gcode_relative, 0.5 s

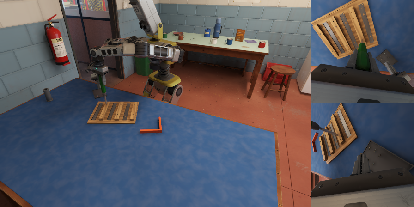R 415 -248 68, 33 58 -74, 44 -79 -43, 2. L 482 -50 204, 1 1 -100, 17 -99 -1, 28. Base. Camera 977 959 734, -59 -60 -55, -71 70 -1

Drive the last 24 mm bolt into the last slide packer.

T1 G91 G1 X-1.5 Y56.3 Z12.9 A13.1 B-23.9 C22.1 S0.0
T2 G91 G1 X-0.2 Y0.4 Z-0.8 A0.0 B0.0 C0.0 S0.0
